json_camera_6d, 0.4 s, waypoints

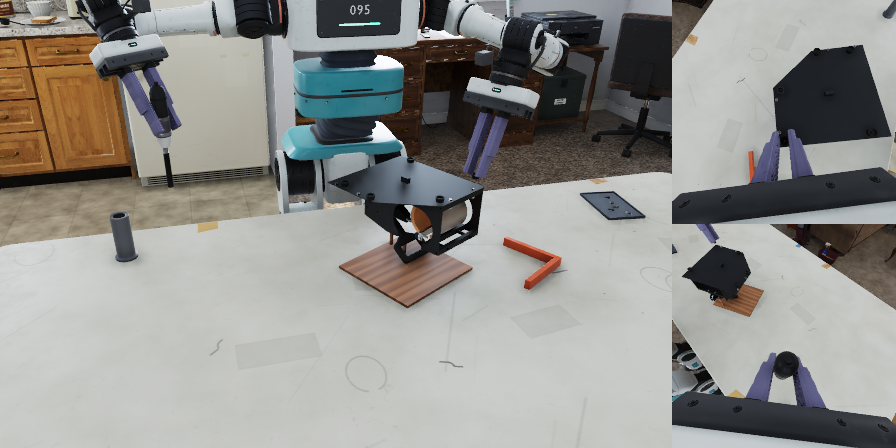R -320 -186 1093, 44 89 10, -60 38 -71, 30. L 270 -105 1126, -28 94 20, -70 -34 63, 16. Base. Camera 659, 0 -88 -47
{"right": {"position": [-0.320, -0.186, 1.093], "rotation": [0.672, -0.250, -0.697, -0.596, 0.376, -0.710], "gripper": 0.030}, "left": {"position": [0.270, -0.105, 1.126], "rotation": [-0.660, -0.041, -0.750, -0.696, -0.344, 0.631], "gripper": 0.016}, "base": [0.000, 0.000, 0.000]}

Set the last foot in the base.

{"right": {"position": [-0.320, -0.187, 1.093], "rotation": [0.672, -0.250, -0.697, -0.596, 0.376, -0.710], "gripper": 0.001}, "left": {"position": [0.270, -0.103, 1.127], "rotation": [-0.660, -0.041, -0.750, -0.696, -0.344, 0.631], "gripper": 0.011}, "base": [0.000, 0.000, 0.000]}
